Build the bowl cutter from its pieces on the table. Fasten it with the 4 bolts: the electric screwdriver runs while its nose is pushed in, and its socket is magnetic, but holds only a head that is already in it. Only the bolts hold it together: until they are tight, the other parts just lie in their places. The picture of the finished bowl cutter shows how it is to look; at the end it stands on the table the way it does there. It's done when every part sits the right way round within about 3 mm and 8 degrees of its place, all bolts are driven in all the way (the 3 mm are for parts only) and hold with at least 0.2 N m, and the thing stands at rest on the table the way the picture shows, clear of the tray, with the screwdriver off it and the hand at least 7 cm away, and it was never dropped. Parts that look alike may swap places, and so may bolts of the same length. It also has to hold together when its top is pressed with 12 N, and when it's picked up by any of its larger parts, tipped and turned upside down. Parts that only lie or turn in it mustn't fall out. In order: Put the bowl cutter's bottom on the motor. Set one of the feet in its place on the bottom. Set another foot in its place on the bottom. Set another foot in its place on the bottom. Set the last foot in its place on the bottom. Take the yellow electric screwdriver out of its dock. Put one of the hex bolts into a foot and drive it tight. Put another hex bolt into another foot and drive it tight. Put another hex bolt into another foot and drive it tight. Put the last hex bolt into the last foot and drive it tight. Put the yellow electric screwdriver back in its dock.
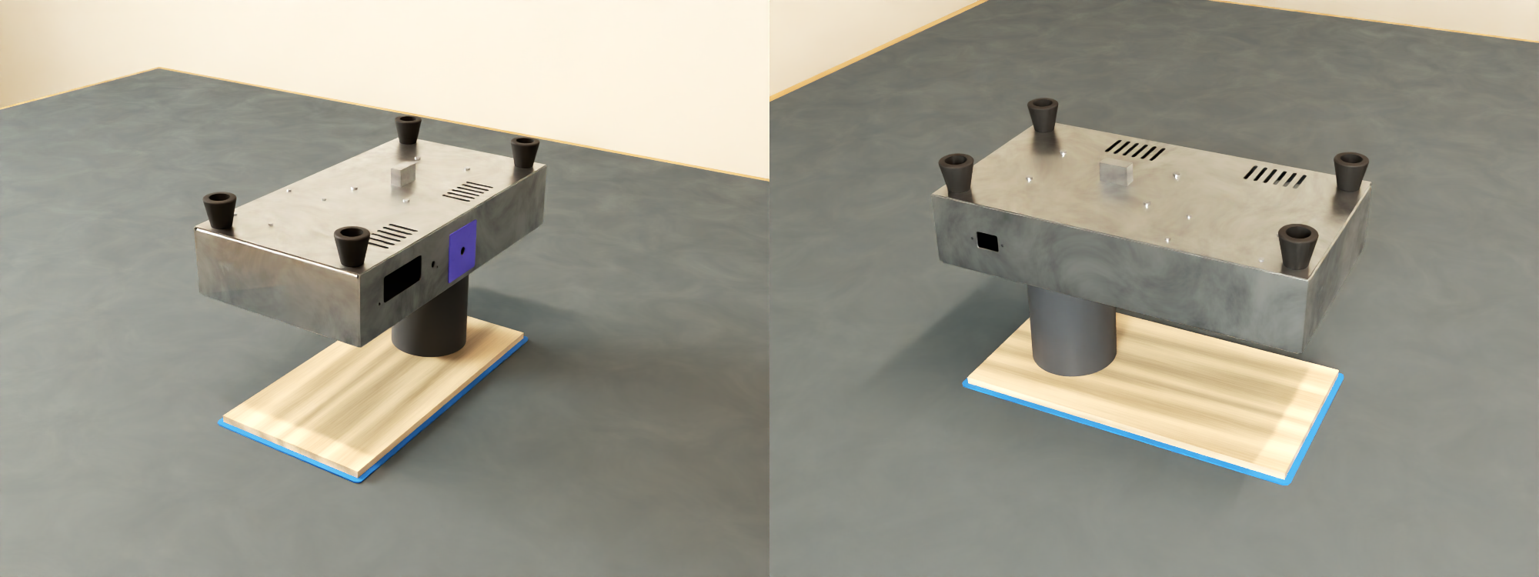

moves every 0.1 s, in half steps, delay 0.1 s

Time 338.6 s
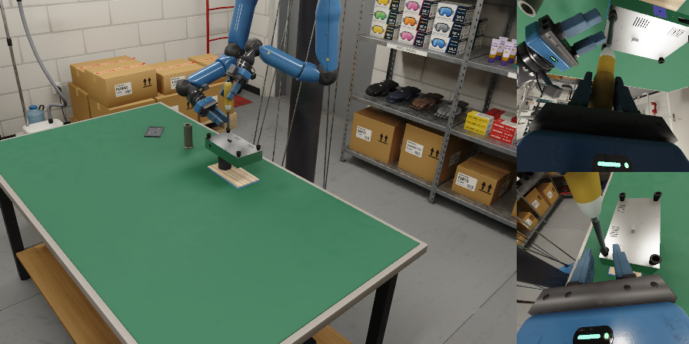C529 R472699716576548457451500413036e478645797 L473669712453578460565500424039e577647733

hold
hold
hold
hold
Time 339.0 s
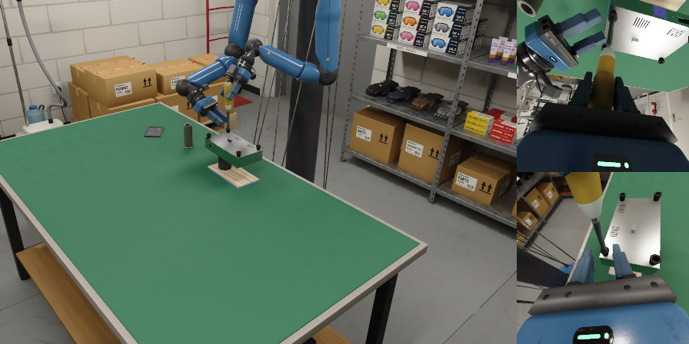C529 R472699716576548457451500413036e478645797 L473669712453578460565500424039e577647733

hold
hold
hold
hold
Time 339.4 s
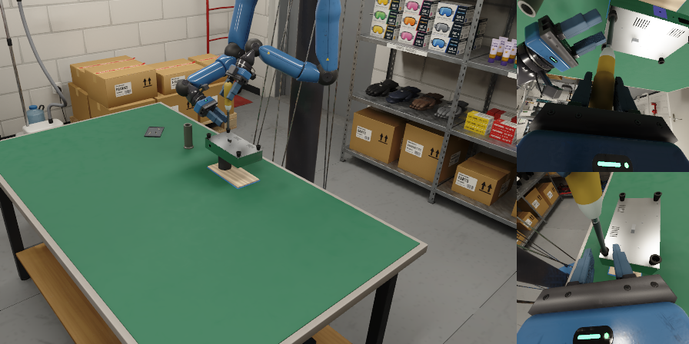C529 R472699716576548457451500413036e478645797 L473669712453578460565500424039e577647733

L500510500
hold
L499510498
L499510498
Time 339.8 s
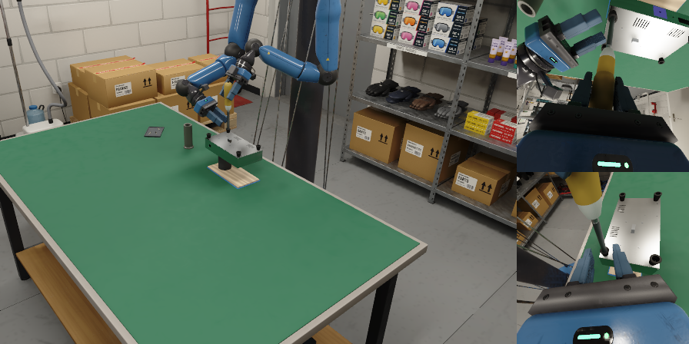C529 R472699716576548457451500413036e478645797 L473669712453578460565500424039e577647733

hold
hold
L500510500
hold
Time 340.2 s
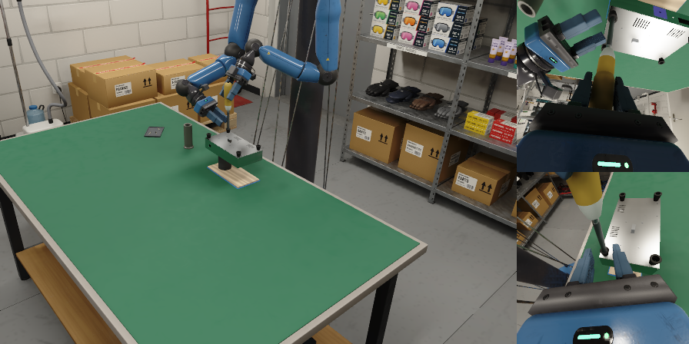C529 R472699716576548457451500413036e478645797 L473670712453578460565500424039e577647733

L499510498
hold
L499510498
hold
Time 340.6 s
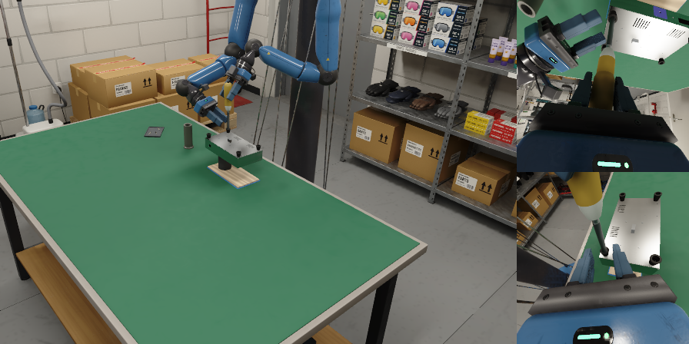C529 R472699716576548457451500413036e478645797 L473670712453578460565500424039e577647733

L500510500
hold
L499512498
hold
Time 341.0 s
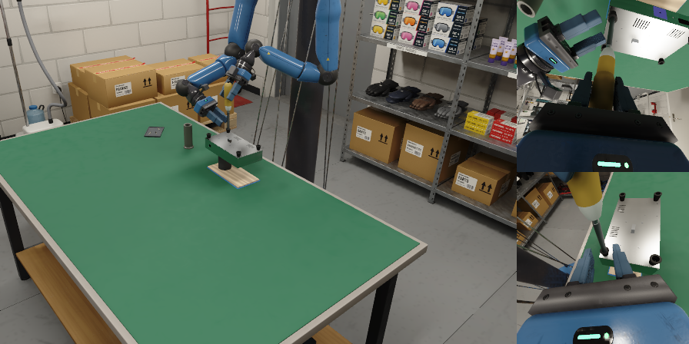C529 R472699716576548457451500413036e478645797 L473670712453578460565500424039e577647733

hold
L498510501
hold
hold
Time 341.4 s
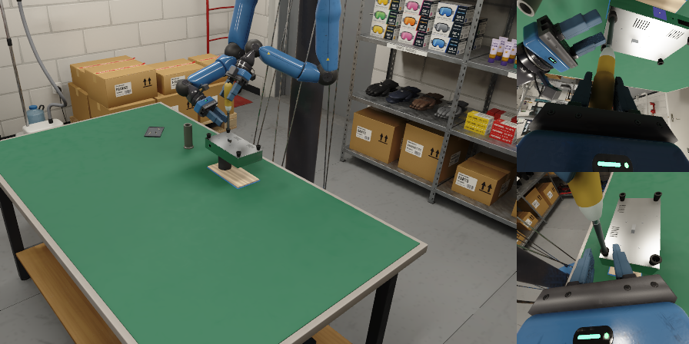C529 R472699716576548457451500413036e478645797 L473670712453578459565500424039e577647733

hold
hold
hold
hold
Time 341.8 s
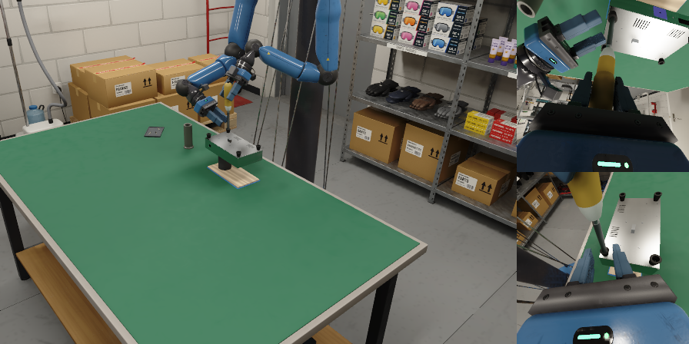C529 R472699716576548457451500413036e478645797 L473670712453578460565500424039e577647733

hold
hold
hold
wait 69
R491498504496500506500 L499504498
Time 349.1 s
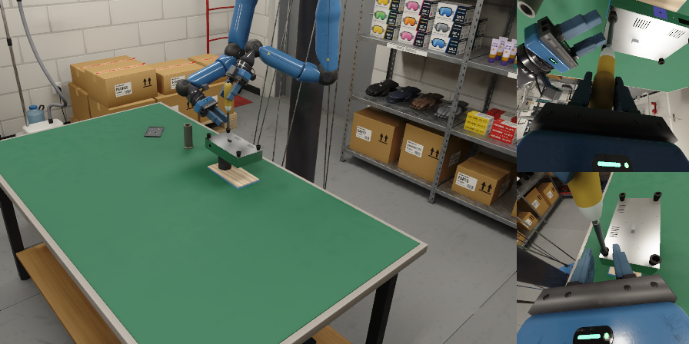C529 R472699716576548457451500413036e478645797 L473670712453578460565500424039e577647733

R471496514487502516500 L499490498
R448498527480500530500 L500472500502502499500
R430506541473496545500 L501456502500502500500
R422514548470490555500 L503442501500502500500
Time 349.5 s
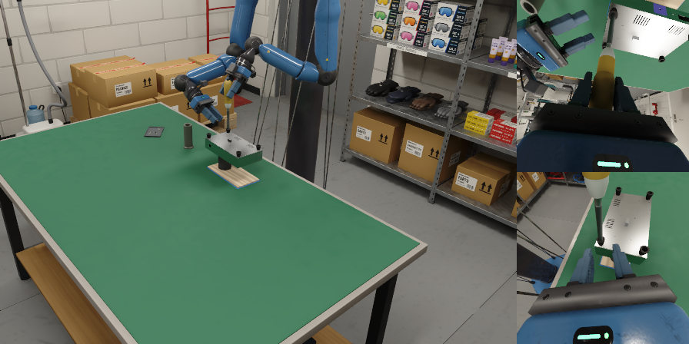C529 R463699720568555451453481414036e480646801 L473666711452579461564501423039e576647733

R426522551474484558500 L501438497500504500500
R429526548478478558473 L503442486
R434526544484472558500 L506452467498504501500
R436526540488468556500 L507462454
